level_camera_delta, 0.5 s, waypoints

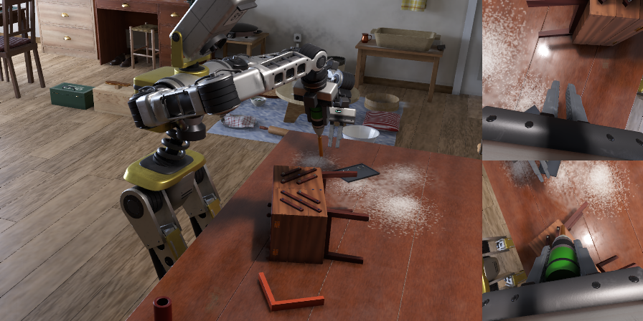R 229 545 1495, 19 92 34, 86 1 -50, 37. L 321 711 1711, -12 92 -39, -97 -2 26, 12. Base. Camera 885, 1 41 91, 100 -2 0

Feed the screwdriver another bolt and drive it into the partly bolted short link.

R492493424478500512463 L521531539546454496500
